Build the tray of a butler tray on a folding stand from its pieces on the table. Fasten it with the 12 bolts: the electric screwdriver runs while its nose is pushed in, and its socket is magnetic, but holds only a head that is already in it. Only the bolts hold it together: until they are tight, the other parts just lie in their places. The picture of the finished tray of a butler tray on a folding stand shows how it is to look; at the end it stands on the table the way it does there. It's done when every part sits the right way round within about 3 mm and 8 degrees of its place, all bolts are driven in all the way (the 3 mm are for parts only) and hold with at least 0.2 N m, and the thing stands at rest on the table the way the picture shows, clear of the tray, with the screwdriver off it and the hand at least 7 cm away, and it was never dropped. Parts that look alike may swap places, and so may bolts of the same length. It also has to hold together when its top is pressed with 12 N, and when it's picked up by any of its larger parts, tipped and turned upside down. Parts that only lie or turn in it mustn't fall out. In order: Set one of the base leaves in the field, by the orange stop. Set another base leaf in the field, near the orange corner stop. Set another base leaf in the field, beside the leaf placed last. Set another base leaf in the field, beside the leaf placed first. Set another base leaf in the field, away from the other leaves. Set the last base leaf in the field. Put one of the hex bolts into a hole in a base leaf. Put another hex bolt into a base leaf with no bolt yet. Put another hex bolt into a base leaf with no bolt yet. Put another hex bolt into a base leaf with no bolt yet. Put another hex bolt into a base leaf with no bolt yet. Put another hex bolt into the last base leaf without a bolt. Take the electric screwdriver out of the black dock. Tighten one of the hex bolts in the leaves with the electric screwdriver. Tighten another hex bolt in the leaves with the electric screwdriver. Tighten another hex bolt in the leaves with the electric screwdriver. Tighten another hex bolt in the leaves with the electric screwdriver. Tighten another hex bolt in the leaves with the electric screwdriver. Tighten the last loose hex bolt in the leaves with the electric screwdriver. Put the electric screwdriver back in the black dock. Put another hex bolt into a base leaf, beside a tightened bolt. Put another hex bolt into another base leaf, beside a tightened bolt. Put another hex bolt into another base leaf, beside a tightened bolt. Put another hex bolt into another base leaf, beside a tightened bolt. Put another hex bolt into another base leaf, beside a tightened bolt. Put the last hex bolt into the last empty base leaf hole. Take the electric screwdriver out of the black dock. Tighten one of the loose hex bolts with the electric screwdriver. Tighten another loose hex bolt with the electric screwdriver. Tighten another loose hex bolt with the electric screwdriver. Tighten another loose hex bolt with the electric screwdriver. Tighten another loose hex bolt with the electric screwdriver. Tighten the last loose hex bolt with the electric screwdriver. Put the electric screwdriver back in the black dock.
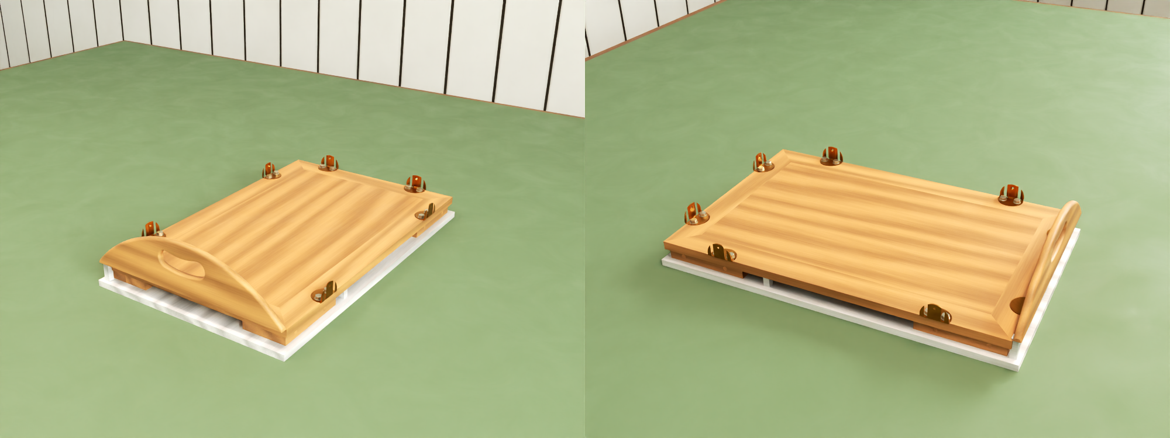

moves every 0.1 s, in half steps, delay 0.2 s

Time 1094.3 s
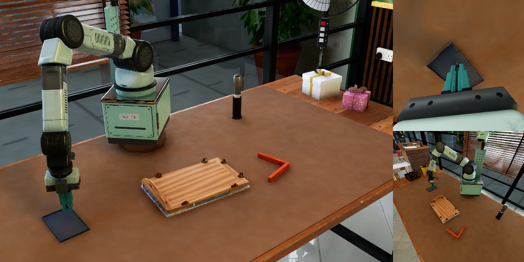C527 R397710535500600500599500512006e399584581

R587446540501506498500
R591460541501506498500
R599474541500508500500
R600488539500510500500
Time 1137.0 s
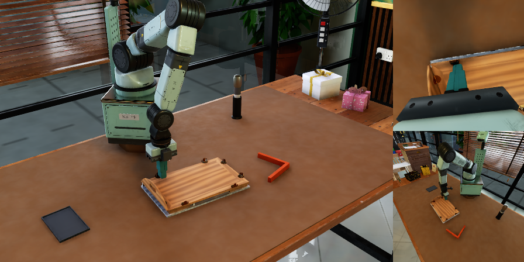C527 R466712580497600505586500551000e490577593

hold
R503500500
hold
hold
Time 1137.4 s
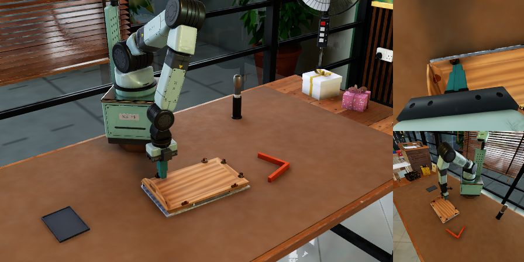C527 R466712580497600505586500550000e490577594

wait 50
R500498500
R498496499
R498492499
R500486500
R503476500
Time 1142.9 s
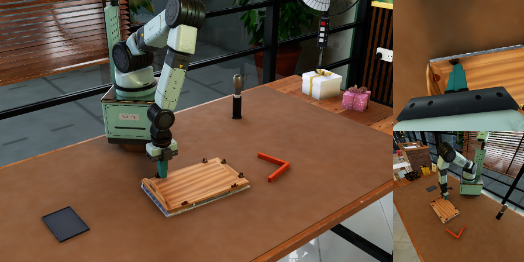C527 R466712580497600505586500551000e490576594

R507468497
R520462492
R552464483500496500500
R581470476500492500500
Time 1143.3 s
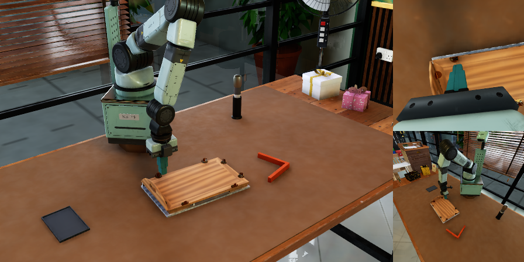C527 R467707580498600505586500550000e490572597

R598474479500486500500
R603476490500484500540
R601474510500480500540
R596472531500476500540
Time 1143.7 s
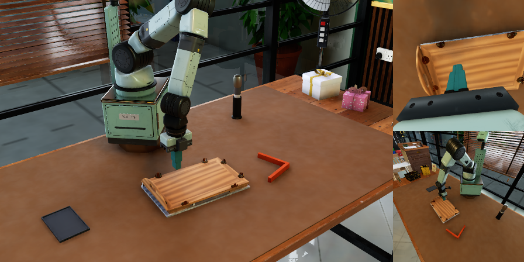C527 R482701576497600505583500555000e499571610

R587468550498474499540
R579468561498470499540e505472575
R575470573498466499500
R569474576500466497500
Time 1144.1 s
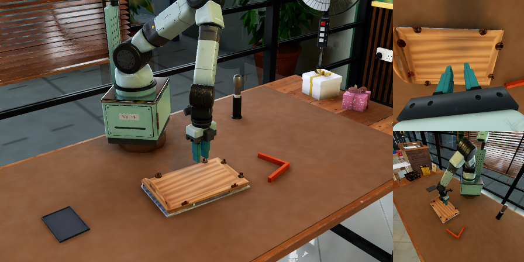C527 R502695581497600504573500568035e507569626

R561474576501464498500
R556474577500462500500
R551472580500462500500
R542474582501464498500e478474558
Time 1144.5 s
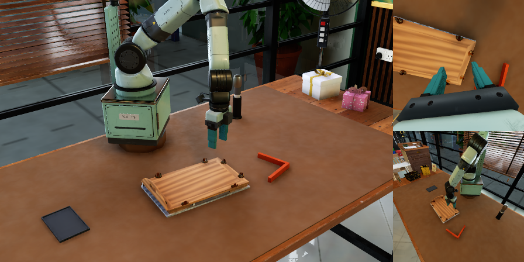C527 R516689597497600502554500584061e506564642

R537474586501462498500
R533474585500462500500
R530474585500462500500
R526474585501462498500e466476544
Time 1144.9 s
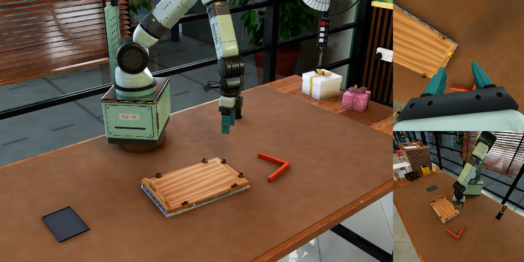C527 R527682616497600501525500597061e501558659

R523474585501462498500
R522474587501462498500
R518472592501462498500
R511474591500462497500
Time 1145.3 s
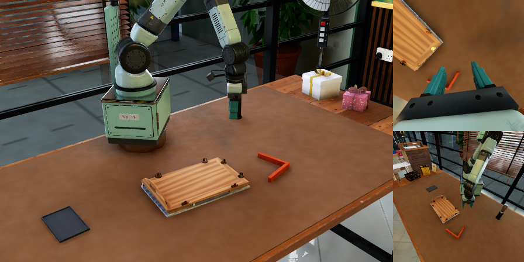C527 R532677634497600500497500600061e494554669

R504476594500462500500e460488550
R500478593500462500500
R496476598501462498500e456490552
R493472603501464498500
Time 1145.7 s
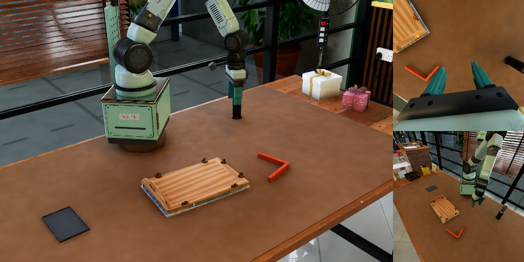C527 R534672651498600500473500596061e488551676

R494472609500466500500e451494551
R500476603500468500500
R506476602503470500500e467506546
R514476601503472500500
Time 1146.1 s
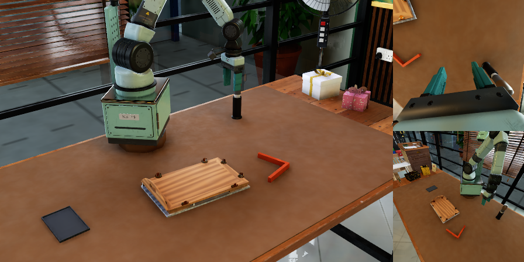C527 R533666675499600499446500584061e476549689

R522476599500476500500e482518549
R530478600500480500500
R536482602501484498500
R537488596501488498500e507536549
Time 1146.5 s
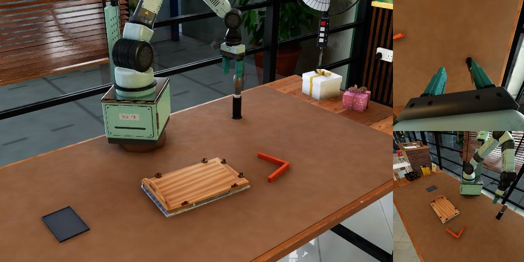C527 R536661697499600499431500572061e472553699

R532500582
R523512561502496501500
R513522529
R506526509
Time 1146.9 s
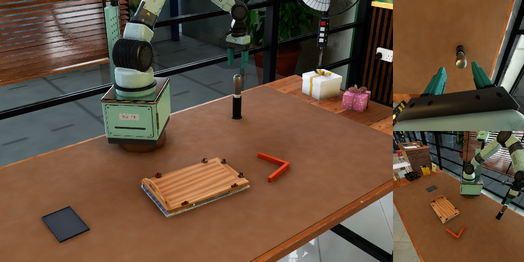C527 R543659714500600499426500567061e473559706

R500522500
R500514500
R500506500
hold
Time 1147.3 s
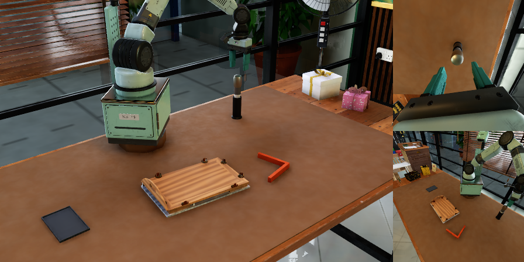C527 R544663717499600500426499567061e475562709

hold
R500500500
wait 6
R500504500
R500510497
R498520496501500498500
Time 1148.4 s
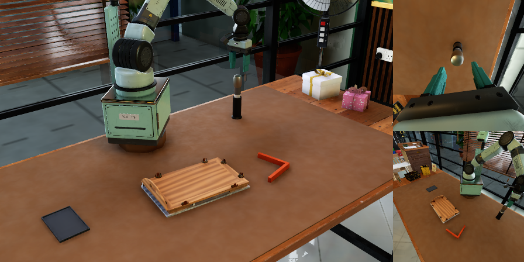C527 R544664717499600500426499567061e476563709

R496530495
R493542493
R494552491
R495554489
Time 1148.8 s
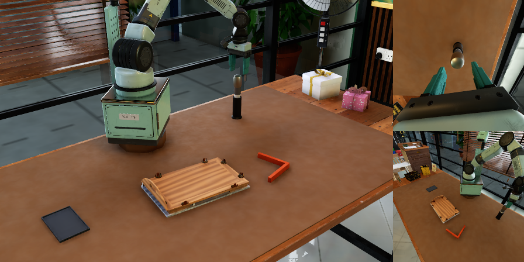C527 R544668717500600501425499567061e476564710

R496554492
R497548498
R497544500
R500534500
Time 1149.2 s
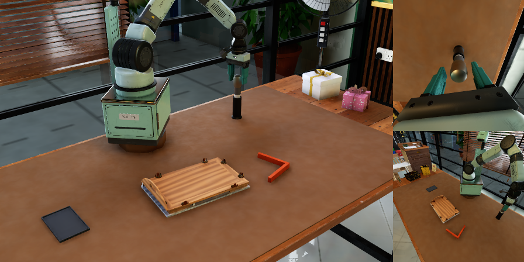C527 R543679715500600501426500567061e480568712

R500524500
R502514501
R500510500
R501506498
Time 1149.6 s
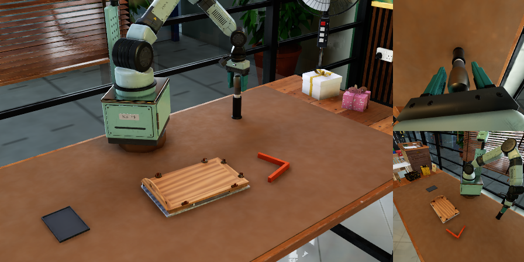C527 R543686715500600501426500567061e483572713

R501504498
R500504500
hold
hold
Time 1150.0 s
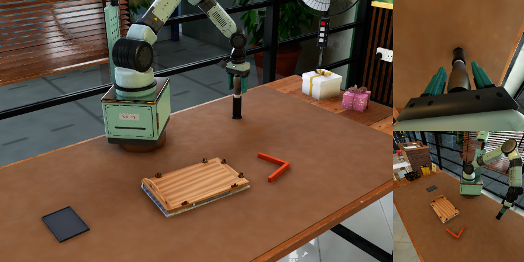C527 R543688715500600501426500567061e484573714

R500502500500500500460
R500502500500500500460
R500500500500500500460
R500500500500500500460
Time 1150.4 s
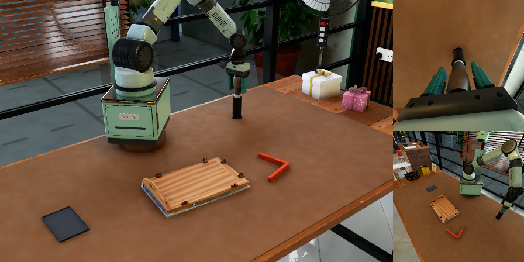C527 R543689715500600501426500567053e484573714

R500500500500500500490
R500500500500500500490
R500500500500500500490
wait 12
R501498498
R501494498
R501488498
R501480498
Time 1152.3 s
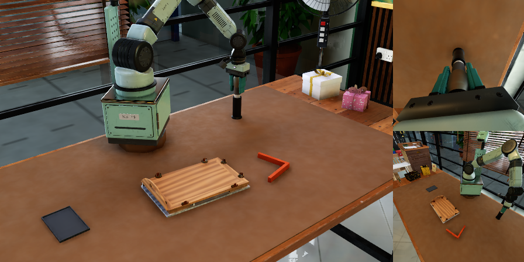C527 R543689715500600501425499567038e484573714

R500468500
R500454500
R499440502
R500428503
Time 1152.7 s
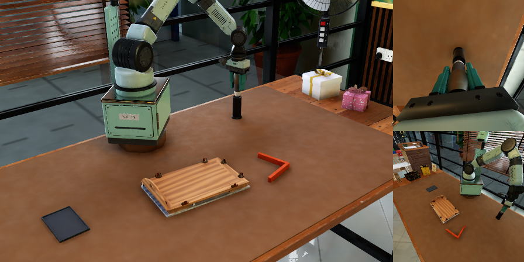C527 R543684715500600501426500567038e482571713

R500422503
R500424500
R501436498
R500448500
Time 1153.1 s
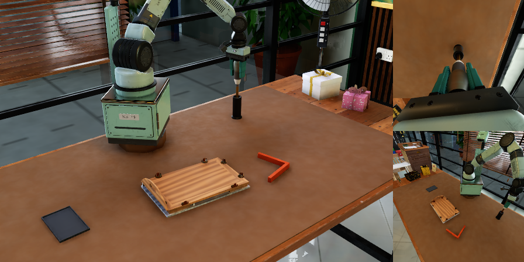C527 R543669715500600501426500567038e476564710

R498468499
R500480500
R500490500
hold
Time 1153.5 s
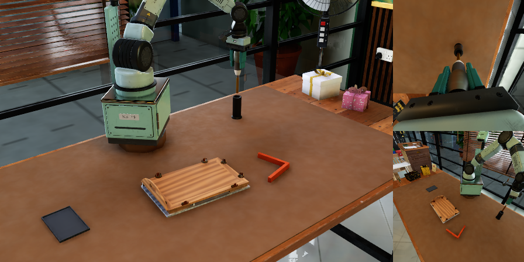C527 R542660715500600501426499567038e473560708

R500498500
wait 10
R500494500
R500490500
R500486497
R499486492
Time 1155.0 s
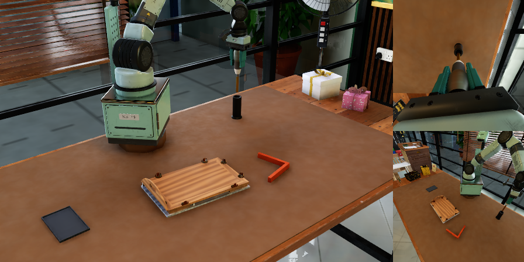C527 R542659715500600501426499567038e472559707

R492492477
R483498458500502500500e494478474
R476502431500506500500
R472504411500508500500
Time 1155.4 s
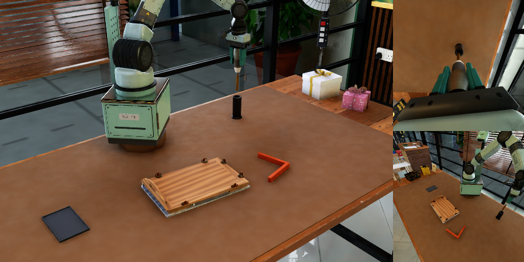C527 R541657711500600501426500567038e471556704

R472506401500512500500
R473506400500516500500
R481506396500520500500
R489510391499522502500
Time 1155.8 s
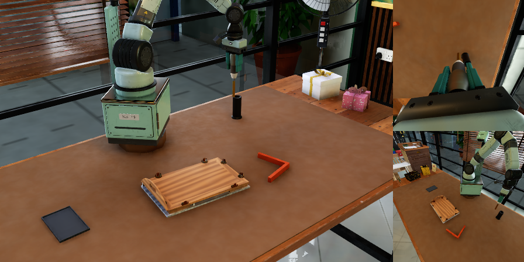C527 R536658693501600501431500572038e470550696

R497510390499526502500
R502508391500530500500e534498466
R504508395500532500500
R502512394499534502500
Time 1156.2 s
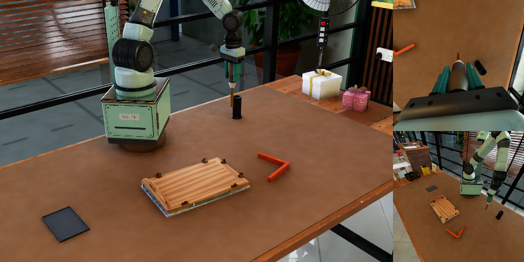C527 R534660673500600501442499581038e474549691

R499512394497534500500
R495510393498536499500e541508463
R490510397500538500500
R485510401500538500500
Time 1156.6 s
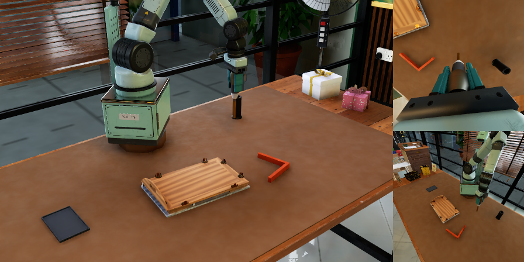C527 R534663651500600501463499593038e482551685

R480512400499538502500
R475512404499538502500
R470512405498538499500e534512453
R464510406498538499500
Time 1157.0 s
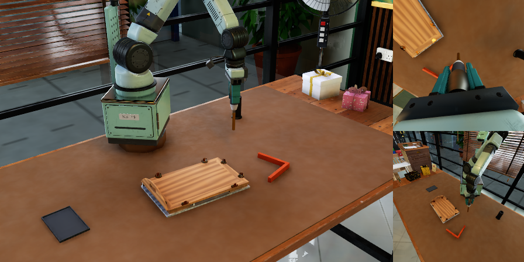C527 R531665630500600501490499599038e491553676

R462508409500538500500
R457508408499538502500
R451510411500538500500e526514440
R442514409500538500500
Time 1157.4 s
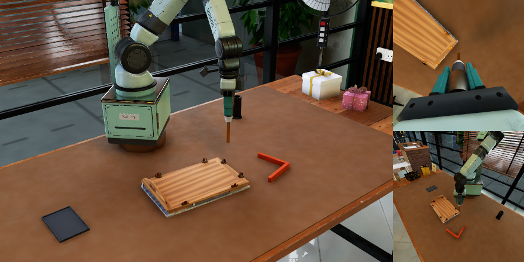C527 R524668610500600501517499598038e498556666

R436512415500536500500
R430510418499536502500
R427510423499532502500
R428510422500530500500e505512425
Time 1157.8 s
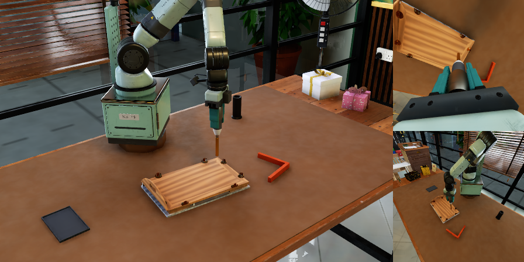C527 R513671591501600501544499590038e503559653

R430512416500530500500
R437512416499526502500
R444512413497522500500
R450510412498520499500
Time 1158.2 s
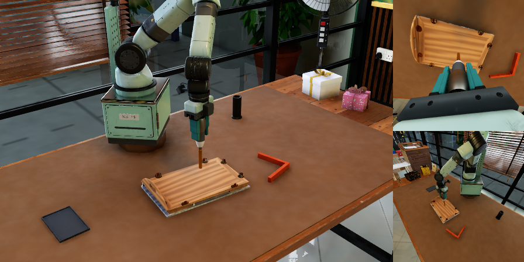C527 R498673575500600501563499578038e505563637

R453508405500518500500
R458506401500514500500
R467508412
R474512433497504500500
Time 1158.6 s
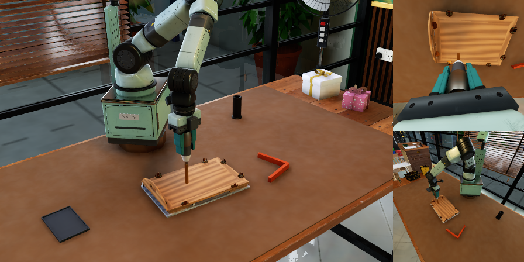C527 R487676556500600500574500567038e505570620

R486518458
R497522480500502500500
R502518494
R502512497
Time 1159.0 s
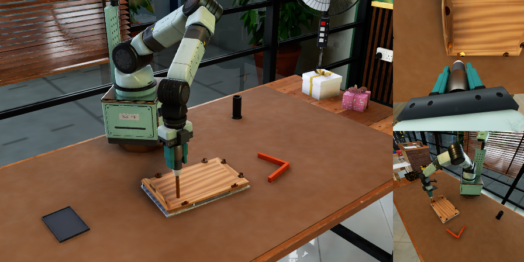C527 R481679541500600500577500564038e504578608

hold
hold
hold
hold
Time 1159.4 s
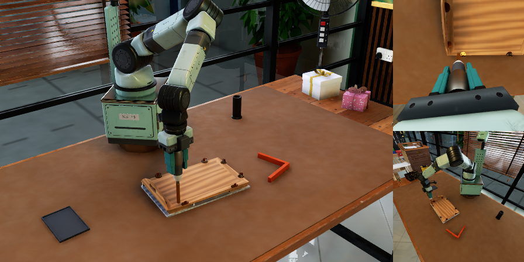C527 R481682540500600500577500564038e504580606

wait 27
R502498501
R503498502
R506496502
R508496503
R510498503
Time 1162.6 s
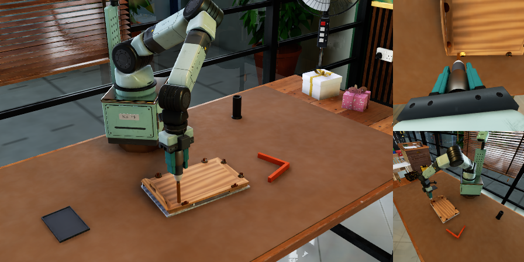C527 R482682541500600500577500564038e504580607

R510500503
R509500501
hold
R503498500
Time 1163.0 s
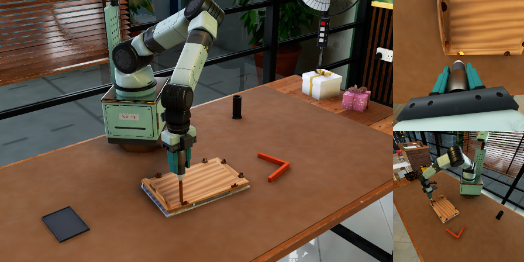C527 R484682541500600500577500564038e505580608

R501500498
R501500498
hold
hold
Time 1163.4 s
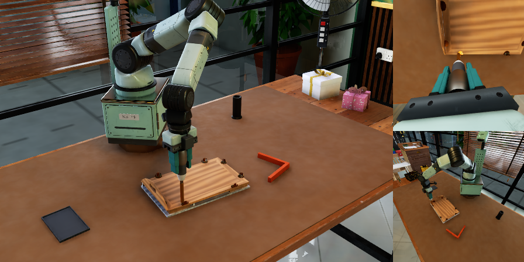C527 R484682541500600500577500564038e505580607

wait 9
R500502500
R500506500
R500508500
R500508500
R500508500
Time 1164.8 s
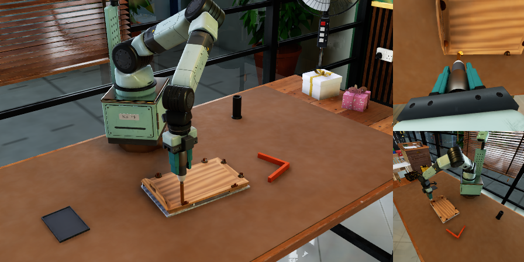C527 R484683541500600500577500564038e505581607

R500510500
hold
hold
hold
